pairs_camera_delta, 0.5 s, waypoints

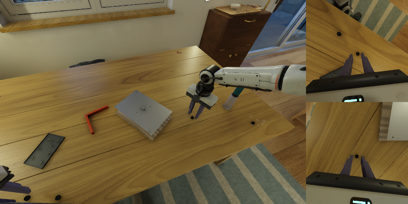R 218 65 677, 0 65 76, -68 -56 48, 32. L -468 331 440, 0 65 76, -53 64 -55, 32. Base. Camera 1355, 0 -65 -76

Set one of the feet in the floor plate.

R: position x=+0 y=+0 z=+0 | L: position x=-2 y=+9 z=+7 rotation rx=-0.1 ry=-0.4 rz=+0.0 | base forward=+0 left=+0 turn_left=+0.0
